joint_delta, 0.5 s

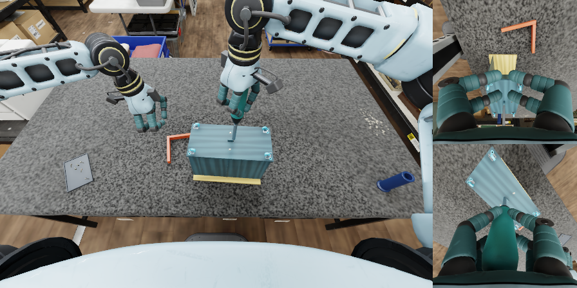R joints 101 27 -86 100 -80 97 120, 437 -51 1111, 3 -1 -100, -70 71 -2, 7, tips 22 -11 128, 19 12 129, -19 4 126, -19 -8 127. L joints 104 54 -107 108 -76 73 47, 455 173 1019, -1 -21 -98, 100 -7 0, 8, tips 19 12 109, 19 -12 109, -19 -12 110, -19 12 110. Torso joints 749. Base. Head 0 58. Camera 123 1 1435, 53 0 -85, 0 -100 0

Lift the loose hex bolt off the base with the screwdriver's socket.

R502501502502502502502493t496519490i500468478m500476483r500527482 L500501500501500500500500t500500500i500501500m500500500r500500500 B500500500
